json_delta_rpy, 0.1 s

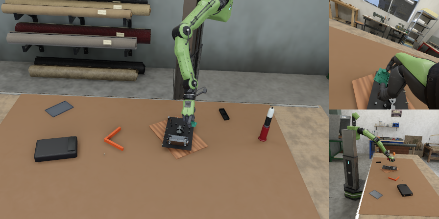R 178 -728 885, 22 -8 -97, 11 -99 10, 24, tips 16 20 107, 16 74 108, 6 44 66, -10 41 59. Base. Camera 534 -1981 1953, -31 74 -60, 91 41 4

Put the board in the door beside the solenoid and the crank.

{"arm": {"position": {"x": -8.8, "y": 8.1, "z": -2.6}, "rotation": {"roll": 2.3, "pitch": 1.5, "yaw": 2.8}, "grip": 0.10, "thumb": {"thumb_x": 0.9, "thumb_y": 0.0, "thumb_z": 0.0}}}
